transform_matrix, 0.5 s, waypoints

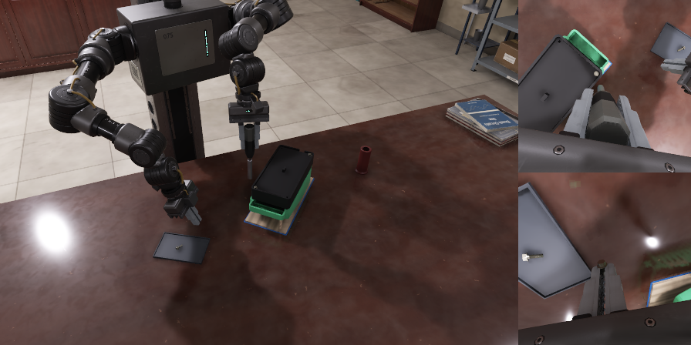R 628 -234 54, 17 30 -94, -63 77 13, 4. L 632 -41 266, 22 -12 -97, -46 -89 0, 29. Base. Camera 1420 -508 922, -65 41 -64, 54 84 0
right matrix: -0.760 -0.627 0.171 0.628 -0.565 0.768 0.303 -0.234 -0.321 0.134 -0.937 0.054; gripper: 0.004
left matrix: 0.863 -0.455 0.220 0.632 -0.440 -0.890 -0.117 -0.041 0.249 0.004 -0.968 0.266; gripper: 0.029
base: 0.000 0.000 0.000

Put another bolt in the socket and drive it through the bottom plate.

right matrix: -0.212 -0.945 0.249 0.606 -0.842 0.306 0.444 -0.205 -0.496 -0.115 -0.861 0.058; gripper: 0.000
left matrix: 0.859 -0.463 0.219 0.603 -0.448 -0.886 -0.119 -0.041 0.250 0.004 -0.968 0.264; gripper: 0.000
